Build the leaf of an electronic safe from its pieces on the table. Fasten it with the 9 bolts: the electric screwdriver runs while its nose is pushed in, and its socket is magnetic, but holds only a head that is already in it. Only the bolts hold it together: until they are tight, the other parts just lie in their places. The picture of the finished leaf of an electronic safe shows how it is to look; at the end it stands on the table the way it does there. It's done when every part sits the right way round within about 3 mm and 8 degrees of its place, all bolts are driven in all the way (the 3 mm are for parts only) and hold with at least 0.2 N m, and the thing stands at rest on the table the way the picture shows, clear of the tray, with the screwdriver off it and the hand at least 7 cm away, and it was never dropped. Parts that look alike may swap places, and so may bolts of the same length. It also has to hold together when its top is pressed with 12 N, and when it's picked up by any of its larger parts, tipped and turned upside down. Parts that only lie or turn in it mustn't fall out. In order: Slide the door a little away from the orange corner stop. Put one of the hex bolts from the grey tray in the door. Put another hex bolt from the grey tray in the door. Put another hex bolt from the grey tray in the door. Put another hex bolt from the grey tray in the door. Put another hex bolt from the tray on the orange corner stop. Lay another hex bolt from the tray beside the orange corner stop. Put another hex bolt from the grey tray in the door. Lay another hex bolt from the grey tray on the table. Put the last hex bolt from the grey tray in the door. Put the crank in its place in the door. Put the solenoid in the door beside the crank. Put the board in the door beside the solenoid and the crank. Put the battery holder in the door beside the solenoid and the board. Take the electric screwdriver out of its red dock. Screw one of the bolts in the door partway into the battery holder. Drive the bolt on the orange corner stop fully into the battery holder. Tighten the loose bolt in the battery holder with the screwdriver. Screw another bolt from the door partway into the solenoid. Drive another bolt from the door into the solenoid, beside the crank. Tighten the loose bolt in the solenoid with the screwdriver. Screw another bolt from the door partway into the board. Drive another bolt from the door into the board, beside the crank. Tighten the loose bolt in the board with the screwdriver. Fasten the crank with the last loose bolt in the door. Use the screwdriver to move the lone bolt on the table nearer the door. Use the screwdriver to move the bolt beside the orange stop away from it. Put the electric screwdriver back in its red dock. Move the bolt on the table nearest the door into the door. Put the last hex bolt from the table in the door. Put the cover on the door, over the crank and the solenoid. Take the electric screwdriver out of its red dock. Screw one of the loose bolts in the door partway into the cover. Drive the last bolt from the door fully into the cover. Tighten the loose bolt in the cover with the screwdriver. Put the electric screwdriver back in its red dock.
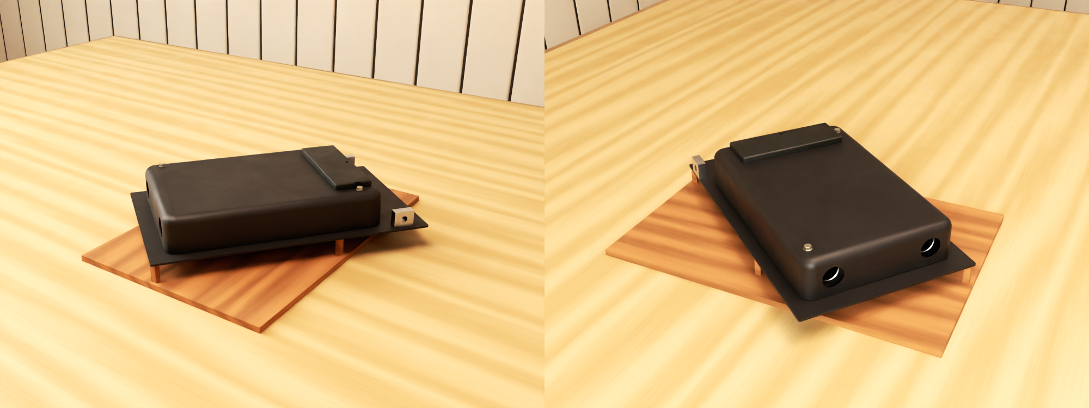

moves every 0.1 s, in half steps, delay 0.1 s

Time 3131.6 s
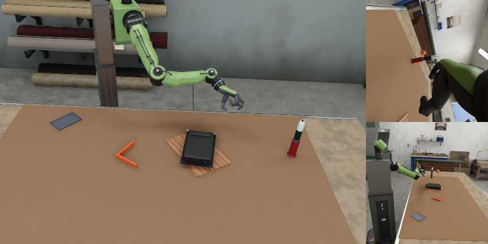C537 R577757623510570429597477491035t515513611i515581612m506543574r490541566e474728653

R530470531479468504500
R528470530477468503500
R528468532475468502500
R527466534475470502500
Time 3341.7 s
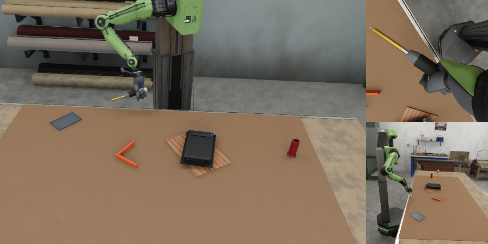C537 R450773661538533414495594534000t535563603i520538568m505537567r491534562e392688729

R507494498500496500500
hold
hold
hold
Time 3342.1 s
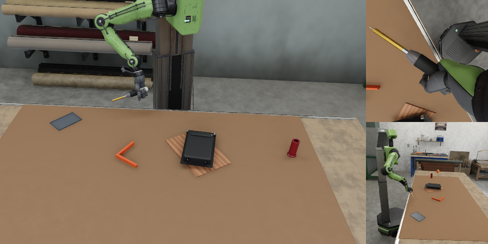C537 R452772660541532415495594533000t535563603i520538568m505537567r491534562e391688728

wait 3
Rm500510492
E507499
E529495
E562488
E597481
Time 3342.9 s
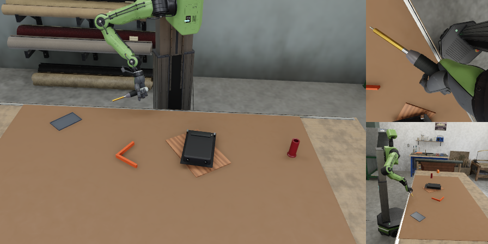C537 R452772660541532415495594533000t535563603i520538568m505537568r491534562e391688728

E624476
E637473
E635474
Rr499508493 E617477
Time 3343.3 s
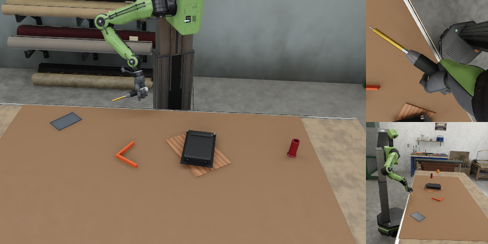C537 R452772660541532415495594533000t535563603i520538568m505537568r491534562e391688728

E586484
hold
hold
Rm500509491
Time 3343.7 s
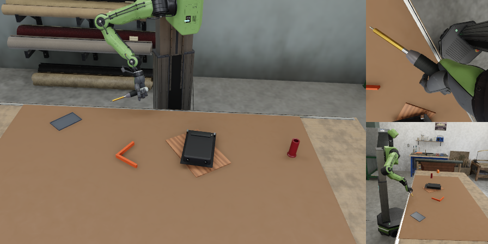C537 R452772660541532415495594533000t535563603i520538568m505537568r491534562e391688728

hold
hold
hold
hold
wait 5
